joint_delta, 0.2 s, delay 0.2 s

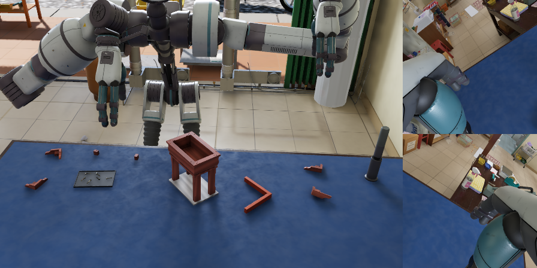R joints 108 27 -50 113 55 -115 63, 697 -32 1217, 0 1 -100, 100 0 0, 119, tips 21 -13 152, 30 130 154, 6 130 155. L joints 41 82 34 114 88 -103 20, 509 552 1299, -1 1 -100, -100 0 1, 119, tips 21 14 152, 30 -130 154, 6 -130 154. Torso joints 430. Base. Camera 1702 283 1803, -83 -6 -55, -7 100 0

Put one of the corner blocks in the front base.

R501500500501500499500500 L501498502500500499499500 B455548500
